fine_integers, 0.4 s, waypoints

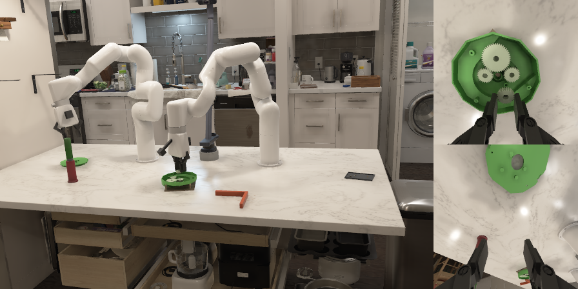R 255 -638 180, 8 25 -96, -85 53 6, 58. L 400 -8 84, -1 0 -100, -52 -86 0, 27. Camera 2055 645 603, -93 -27 -24, -27 96 -5
25463,-63809,17962,-14124,25725,2674,5768,39963,-834,8359,-30231,8442,103,2676

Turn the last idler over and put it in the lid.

17610,-70569,10250,-9067,30291,-241,5754,39980,-837,8383,-30229,8442,105,1708
